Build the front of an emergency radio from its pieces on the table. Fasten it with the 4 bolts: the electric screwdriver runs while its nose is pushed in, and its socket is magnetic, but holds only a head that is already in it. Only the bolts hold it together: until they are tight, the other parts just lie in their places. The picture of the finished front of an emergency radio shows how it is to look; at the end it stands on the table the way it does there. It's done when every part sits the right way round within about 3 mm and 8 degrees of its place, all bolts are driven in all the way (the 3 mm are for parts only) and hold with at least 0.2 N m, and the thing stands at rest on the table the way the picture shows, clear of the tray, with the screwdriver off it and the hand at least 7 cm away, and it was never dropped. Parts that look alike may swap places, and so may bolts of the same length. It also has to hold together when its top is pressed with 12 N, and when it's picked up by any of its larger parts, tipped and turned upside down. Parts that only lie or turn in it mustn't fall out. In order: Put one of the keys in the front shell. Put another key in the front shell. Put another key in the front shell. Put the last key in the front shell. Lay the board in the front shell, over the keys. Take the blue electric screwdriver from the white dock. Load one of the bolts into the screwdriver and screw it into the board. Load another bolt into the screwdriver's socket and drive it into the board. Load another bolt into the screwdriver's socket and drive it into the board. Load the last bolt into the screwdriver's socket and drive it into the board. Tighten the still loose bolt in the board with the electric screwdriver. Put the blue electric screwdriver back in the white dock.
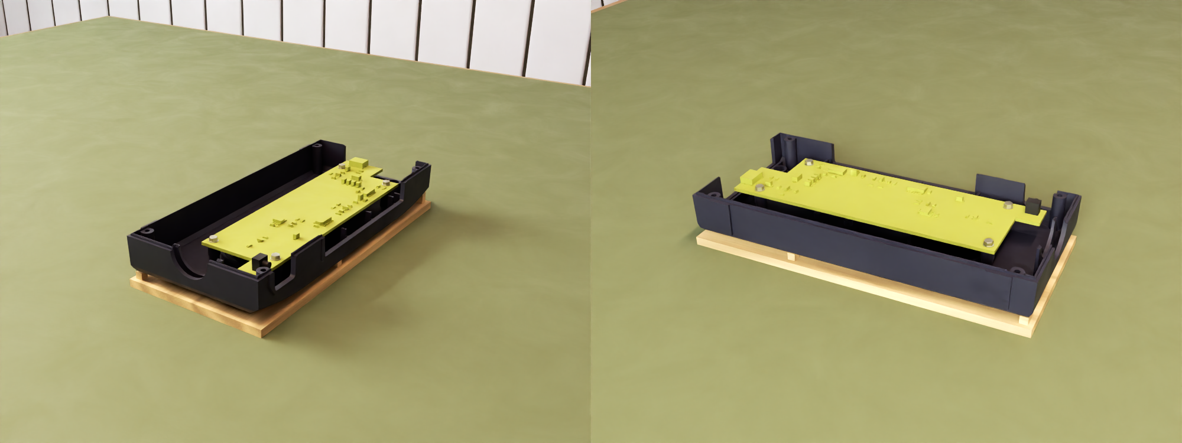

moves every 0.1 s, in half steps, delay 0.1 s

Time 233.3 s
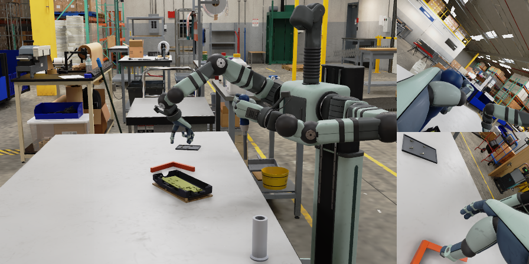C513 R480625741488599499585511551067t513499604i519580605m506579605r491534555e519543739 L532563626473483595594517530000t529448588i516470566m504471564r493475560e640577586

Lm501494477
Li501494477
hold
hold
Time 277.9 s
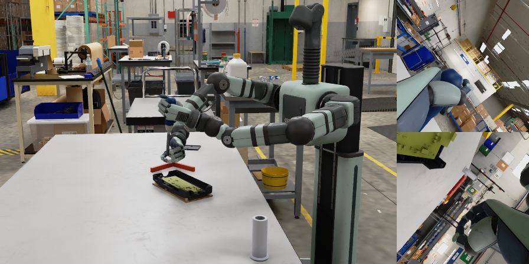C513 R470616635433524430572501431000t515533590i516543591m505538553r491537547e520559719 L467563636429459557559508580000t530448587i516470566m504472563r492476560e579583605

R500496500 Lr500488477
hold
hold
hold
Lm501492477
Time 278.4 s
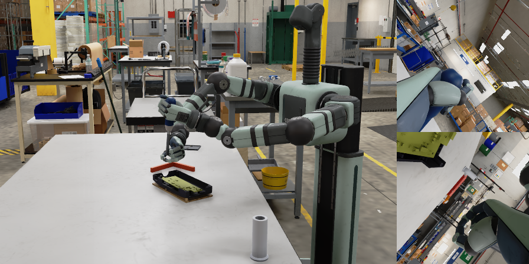C513 R470616635433524430572501431000t515533590i516543591m505538552r491537547e520559719 L467563636429459557559509580000t530448587i516470566m505472563r493476560e579584605

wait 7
Li501494477
R504498503
R504498505 Lt499489493
R507498505
R509498509
R510500511
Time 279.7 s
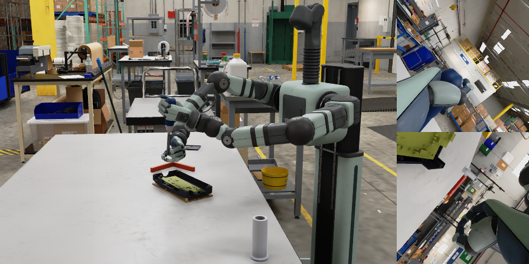C513 R471616635433524430572501431000t515533590i516543591m505538552r491537547e520559719 L467564636429460557560508580000t531448587i517470566m505472563r493476560e579584605

R509498509 Lm500492477
R507498505
Lr499488477
Li500493477
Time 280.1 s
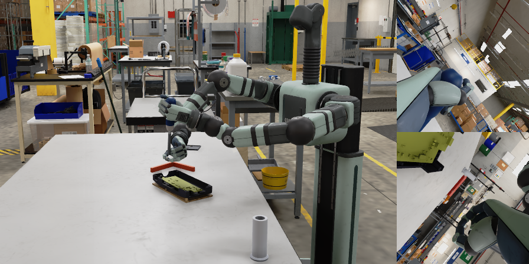C513 R472616637433524430572501431000t515533590i516543591m505538552r491537547e520557720 L468564636428460557560508580000t531448587i517470566m505472563r493477560e579583605

hold
hold
hold
hold
Lt497489493
hold
R504498503 Li500493477
hold
hold
hold
Lr498488477
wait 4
Lr499487477
hold
hold
hold
R504498503 Lr500487478
R504498505
R505498506
R506498508
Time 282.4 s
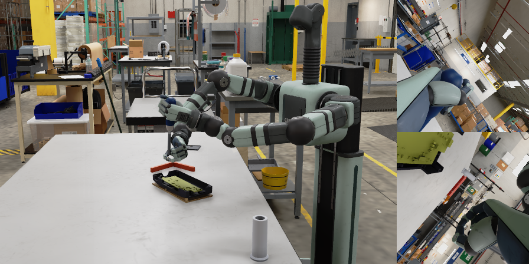C513 R472616637433524430572501431000t515533590i516543591m505538552r491537547e521557720 L468564636428460557560508580000t530448587i516470566m505472563r493477560e579583605

R506498508
R505498506
Rt501510495
hold
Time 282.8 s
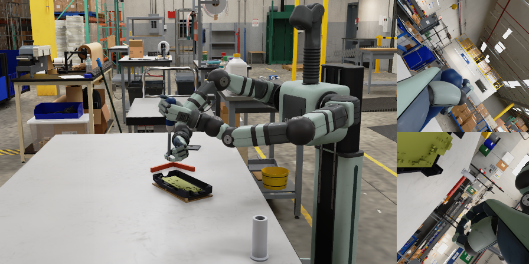C513 R473616638433524430572500431000t515533590i516543592m505538552r492537547e521556720 L468564636428460557560508580000t530448587i516470566m505472563r493476560e579583605

hold
Lr499488477
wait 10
R502496504
R502492504 Lr498488478
R503490505
R503490505
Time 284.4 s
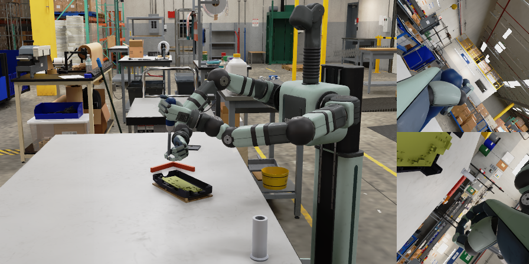C513 R473615638433524430572500431000t515533590i516543592m505538552r492537547e521556720 L468564636428460557560508580000t530448587i516470566m505472563r492477560e579583605

R501490506
R500492504
R502492504 Lr499487478
hold
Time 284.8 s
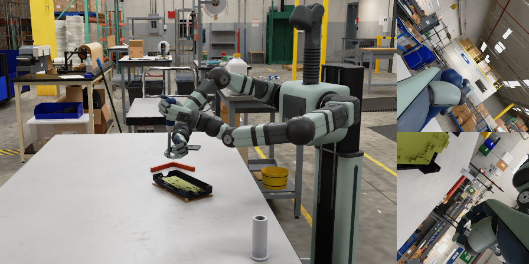C513 R473614639433524430572501431000t515533590i516543592m505538552r491537547e521554721 L468564636428460557560508580000t530448587i516470566m505472563r492477560e579583605

hold
hold
Lr500487478
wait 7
R503496501 Lr499488478
R504496498
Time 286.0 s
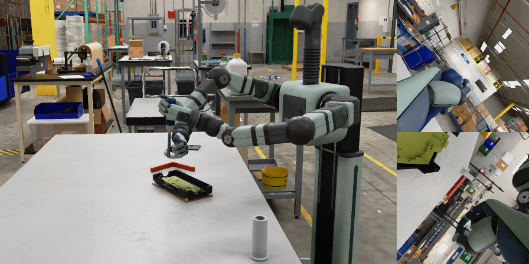C513 R473614639433524430572500431000t515533590i516543592m505538552r491537547e521554721 L468563636428460557560508580000t530448587i516470566m505472563r493476560e579583605

hold
R504496498
R504498498
R505498497
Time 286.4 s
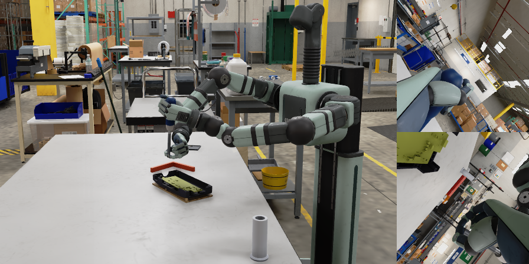C513 R473614638433524430572501431000t515533590i516543592m505538552r492537547e521554720 L468563636428460557560508580000t530448587i516470566m505472563r493477560e579583605

hold
hold
Lr498488478
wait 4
Lr499487478
hold
hold
R504498503510500506500
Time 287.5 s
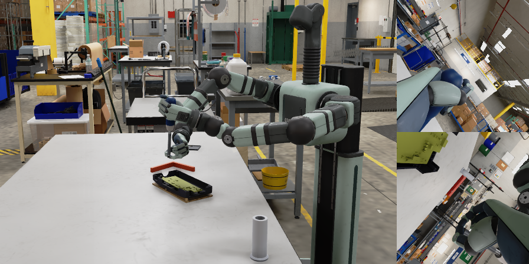C513 R473614638433524430572500431000t515533590i516543592m505538552r492537547e521554720 L468563636428461558560508580000t530448587i516470566m505472563r492477560e580583605

R502498504520500513500
R504496503525500515500 Lr500487478
R504496503529500513500t500510494i502491494e523472484
R502496504531500509500
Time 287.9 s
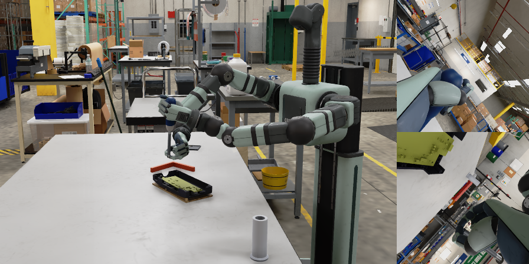C513 R473614638431527433572514432000t515533591i516543591m505538552r491537547e525550717 L468564636428460558560508580000t530448587i516470566m505472563r493477560e580583605

R502496504532500507500
R502496504520500513500
R501498502505498520500
R501500502488498517500
